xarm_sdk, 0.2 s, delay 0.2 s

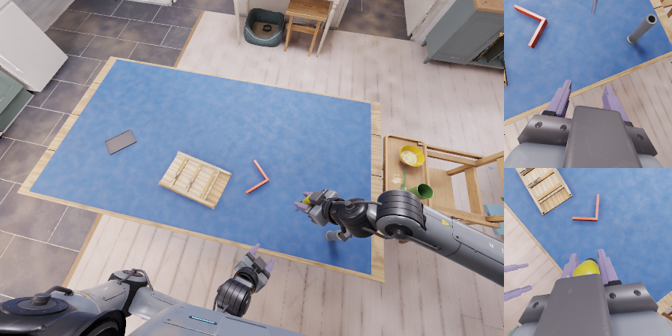R 374 -129 303, 28 42 -86, 84 -54 1, 37. L 179 -36 203, 49 -30 -82, -54 -84 -1, 60. Base. Camera 215 11 932, 35 8 -93, 21 -98 0
right.set_servo_cartesian([374.5, -129.4, 303.3, 179.4, -30.1, 57.5])
right.set_gripper_position(334)
left.set_servo_cartesian([179.4, -36.5, 203.0, -179.6, -35.2, -32.7])
left.set_gripper_position(545)
base.move(0.0, 0.0, 0.0)

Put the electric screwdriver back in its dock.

right.set_servo_cartesian([374.4, -129.1, 304.0, 179.4, -30.2, 57.5])
right.set_gripper_position(1)
left.set_servo_cartesian([179.3, -35.8, 202.9, -179.6, -35.3, -32.6])
base.move(-25.9, -81.3, 0.0)
